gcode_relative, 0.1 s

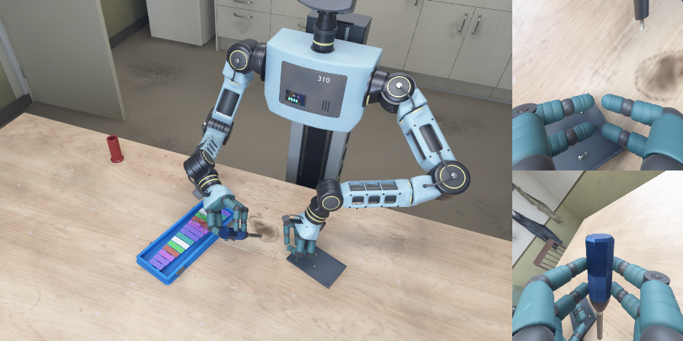R 545 -36 166, 54 78 -31, 45 -59 -67, 21, tips 19 -17 128, 19 20 131, -19 21 131, -19 -17 129. L 430 90 27, 27 -31 -91, -76 -65 -1, 6, tips 19 11 109, 19 -11 109, -19 -11 109, -19 12 109. Base. Camera 1144 277 987, -68 -29 -67, -42 91 3

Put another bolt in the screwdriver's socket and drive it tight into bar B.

T1 G91 G1 X-13.1 Y-16.2 Z2.6 A-0.5 B-4.2 C2.7 S6.1
T2 G91 G1 X0.4 Y8.0 Z0.2 A2.7 B0.9 C-9.0 S6.5
